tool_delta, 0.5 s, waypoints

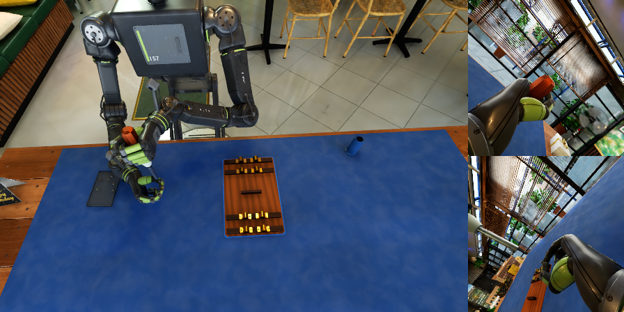R -243 699 315, 100 -7 -3, -3 0 -100, 0, tips 18 39 106, 20 51 108, 7 45 64, -10 42 57, -21 42 52. L -310 464 301, -83 -6 -56, -56 19 81, 0, tips 35 -64 102, 20 -38 68, 6 -36 68, -9 -32 64, -22 -30 62. Base. Camera 824, -2 85 53, 100 2 0

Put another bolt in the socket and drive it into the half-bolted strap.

R500500500500500500501t501504498i501496498m500500500r500500500l500499500 L457510500494499501500t500498499i501491489m499490491r498489489l499490486 B500500500
